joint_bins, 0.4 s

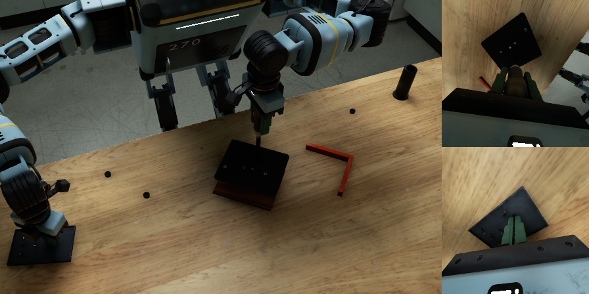R joints 107 74 -87 88 -94 79 -125, 493 -519 15, 0 -1 -100, 65 76 -1, 2. L joints 130 16 -83 95 -81 99 -5, 478 21 212, 0 0 -100, -100 -9 0, 35. Torso joints 344. Camera 1156 -321 1022, -61 22 -77, 35 94 -1

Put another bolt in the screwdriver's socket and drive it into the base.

128 128 128 128 128 128 128 0 127 128 127 128 127 127 128 0 128
